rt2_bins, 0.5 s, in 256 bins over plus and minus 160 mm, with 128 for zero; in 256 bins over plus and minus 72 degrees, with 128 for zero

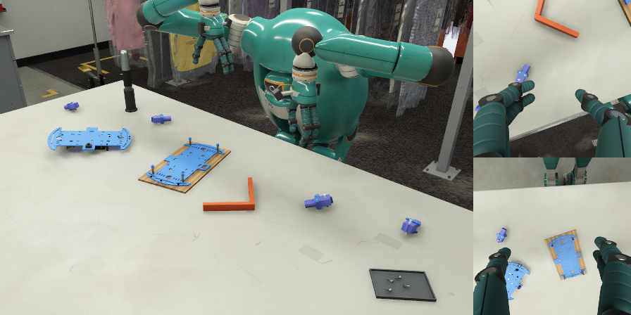R 356 -108 260, 0 0 -100, 0 100 0, 126, tips 0 -75 146, 12 74 147, -12 74 147. L 427 288 171, 0 0 -100, -48 -88 0, 63, tips 0 46 146, 12 -35 147, -12 -35 147. Base. Camera 1277 856 651, -64 -60 -48, -68 73 0

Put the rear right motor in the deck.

0 128 128 128 128 128 128 0 128 128 128 128 128 128 128 128 128 137 172 95 127 128 104 194 128 113 125 128 140 126 128 140 126 128 128 128
